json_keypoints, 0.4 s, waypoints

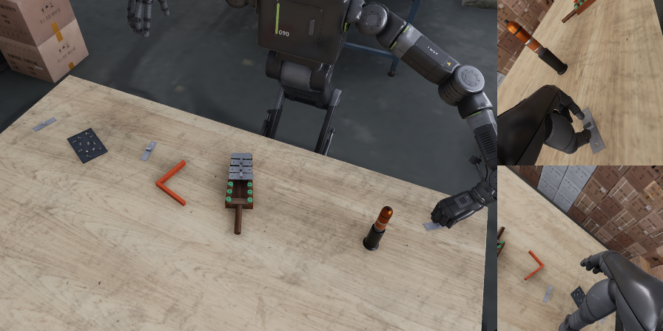R 353 -338 473, 0 0 -100, 100 0 0, 96, tips 15 -12 123, 21 106 124, 4 106 125, -13 107 122, -28 104 102. L 354 612 34, 0 0 -100, -58 82 0, 9, tips 15 -29 124, 15 -63 125, 6 -44 74, -10 -40 65, -22 -39 60. Base. Camera 1194 317 1083, -58 -25 -77, -40 92 1
{"right": {"points": [353.6, -337.7, 593.2, 295.5, -337.5, 473.2, 411.5, -337.6, 473.1], "thumb": [15.0, -12.0, 123.1], "index": [21.1, 105.6, 124.2], "middle": [4.0, 106.2, 125.3], "ring": [-12.5, 106.7, 121.6], "little": [-28.2, 104.4, 102.2]}, "left": {"points": [354.3, 612.7, 153.7, 345.4, 624.2, 33.7, 362.2, 600.3, 33.7], "thumb": [15.1, -29.3, 124.1], "index": [15.5, -63.4, 125.1], "middle": [5.8, -43.5, 74.2], "ring": [-9.7, -39.8, 65.5], "little": [-21.5, -39.4, 59.5]}, "base": [0.0, 0.0, 0.000]}

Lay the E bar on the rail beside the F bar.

{"right": {"points": [353.7, -337.5, 593.1, 295.5, -337.2, 473.3, 411.5, -337.3, 473.0]}, "left": {"points": [354.1, 613.3, 139.8, 345.3, 624.9, 19.8, 362.0, 601.2, 19.8], "thumb": [15.3, -29.3, 124.0], "index": [15.3, -63.6, 125.1], "middle": [5.7, -43.5, 74.2], "little": [-21.5, -39.4, 59.6]}, "base": [0.0, -0.1, 0.000]}
